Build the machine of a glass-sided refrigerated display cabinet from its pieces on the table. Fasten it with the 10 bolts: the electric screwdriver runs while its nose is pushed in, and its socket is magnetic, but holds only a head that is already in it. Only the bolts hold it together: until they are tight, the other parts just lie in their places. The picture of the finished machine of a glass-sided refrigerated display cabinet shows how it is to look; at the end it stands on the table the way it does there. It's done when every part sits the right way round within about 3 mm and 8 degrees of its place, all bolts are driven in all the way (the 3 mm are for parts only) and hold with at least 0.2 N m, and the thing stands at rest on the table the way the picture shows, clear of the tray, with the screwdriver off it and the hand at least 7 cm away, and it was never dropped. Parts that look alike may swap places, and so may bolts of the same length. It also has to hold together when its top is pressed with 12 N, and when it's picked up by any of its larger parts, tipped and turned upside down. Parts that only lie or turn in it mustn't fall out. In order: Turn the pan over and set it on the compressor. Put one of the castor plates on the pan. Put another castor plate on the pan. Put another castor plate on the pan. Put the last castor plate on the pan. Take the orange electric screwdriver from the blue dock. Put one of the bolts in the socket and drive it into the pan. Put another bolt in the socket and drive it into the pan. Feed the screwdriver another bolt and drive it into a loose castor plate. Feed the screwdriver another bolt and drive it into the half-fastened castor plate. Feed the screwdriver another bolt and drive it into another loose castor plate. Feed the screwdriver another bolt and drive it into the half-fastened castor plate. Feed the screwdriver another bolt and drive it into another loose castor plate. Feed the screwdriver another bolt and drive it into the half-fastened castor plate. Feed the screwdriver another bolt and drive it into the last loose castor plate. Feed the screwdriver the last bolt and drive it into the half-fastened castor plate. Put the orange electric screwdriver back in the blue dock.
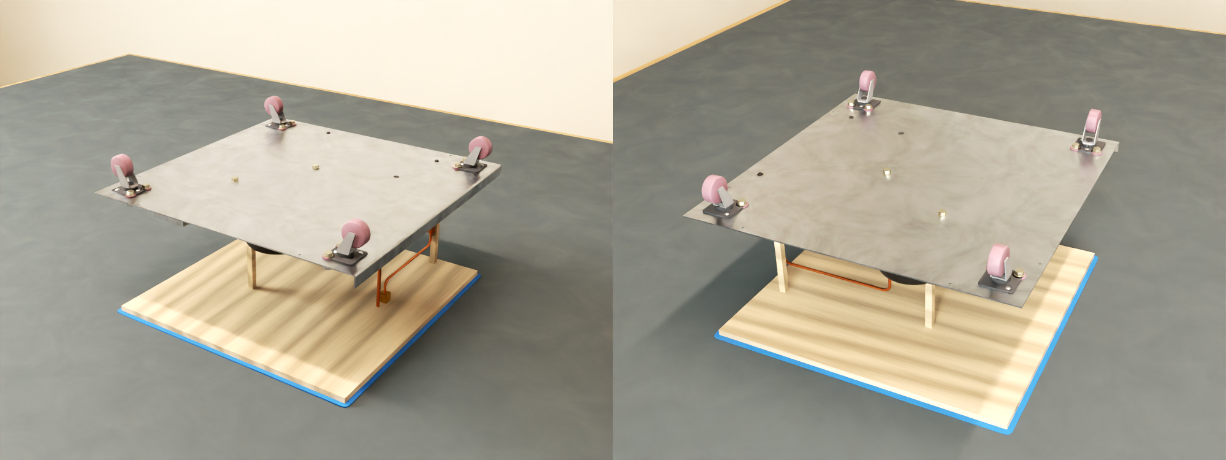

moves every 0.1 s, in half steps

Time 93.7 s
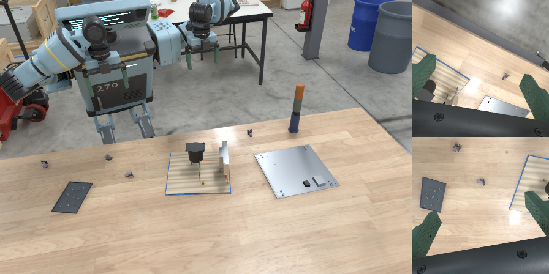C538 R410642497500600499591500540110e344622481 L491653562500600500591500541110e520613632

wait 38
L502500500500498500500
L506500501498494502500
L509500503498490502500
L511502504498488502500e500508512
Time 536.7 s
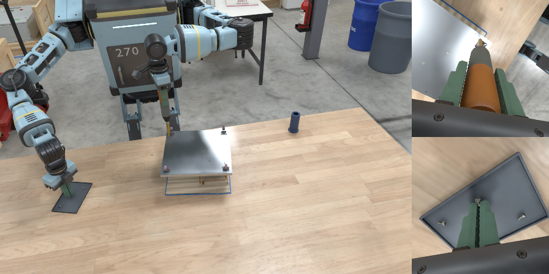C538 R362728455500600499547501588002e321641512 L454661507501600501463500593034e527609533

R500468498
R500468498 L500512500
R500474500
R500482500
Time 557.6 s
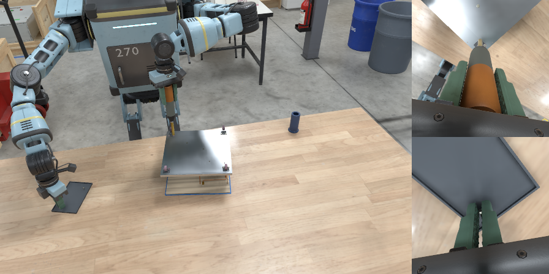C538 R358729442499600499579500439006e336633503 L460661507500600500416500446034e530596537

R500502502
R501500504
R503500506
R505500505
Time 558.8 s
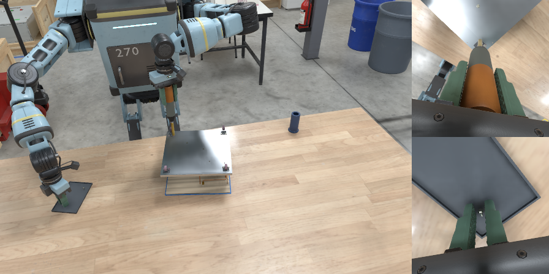C538 R360729445499600499579500439013e334631504 L460662507500600500416500446034e530597537

hold
hold
L500510500
R500500498
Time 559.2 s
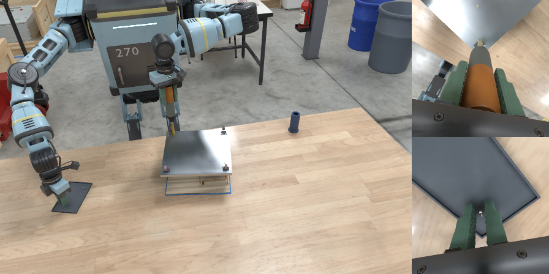C538 R360729445499600499579500439013e334631504 L460662507500600500416500446034e530597537

R497500496 L500510502
R495500493
R494500489 L500510500
R494500487
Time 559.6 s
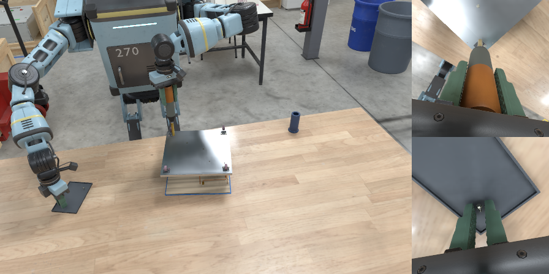C538 R359729444499600499579500439013e334632503 L460662507500600500416500446034e530597537

R492500487
R492500491 L502510502
R495500495
hold
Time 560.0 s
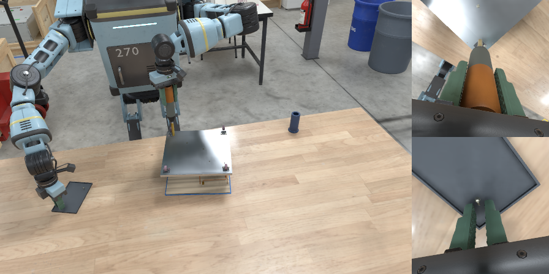C538 R358729442499600499579500439013e336633503 L460662507500600500416500446034e531597537

hold
hold
hold
hold
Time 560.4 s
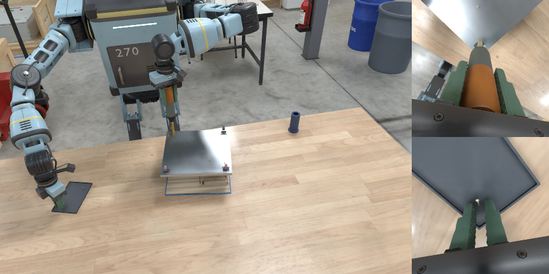C538 R358729442499600499579500439013e336633503 L460662507500600500416500446034e531597537

hold
hold
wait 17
L500506500
R500502498 L500500500
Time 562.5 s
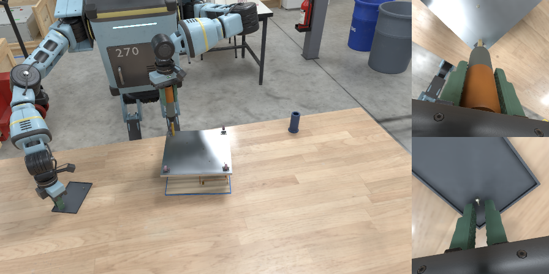C538 R358729442499600499579500439013e336633503 L460662507500600500416500446034e530597537

R498504498500500500487 L500494502
L500488502
R500504502 L500478500
L500462500
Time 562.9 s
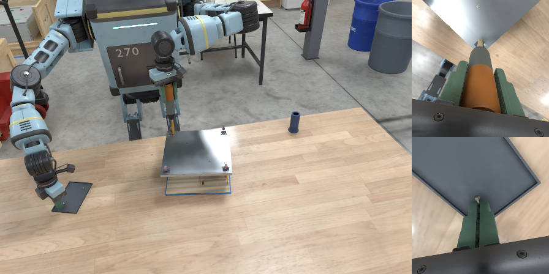C538 R357729442499600499579500439002e336633503 L460658507500600500416500446034e531596537

L498456500
L498458500e497474507
L500464500
R500502502 L500472500
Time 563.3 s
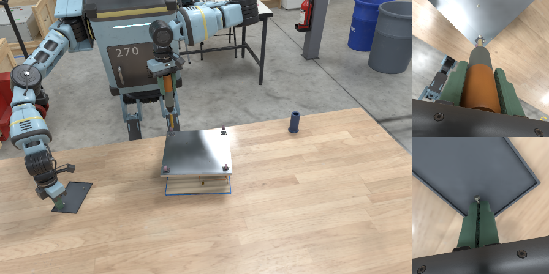C538 R357729442499600499579500439002e336633504 L460650507500600500416500446034e530591539

R501500504 L500482500
R501492504 L500488500
R498480502
R498470500 L500496500
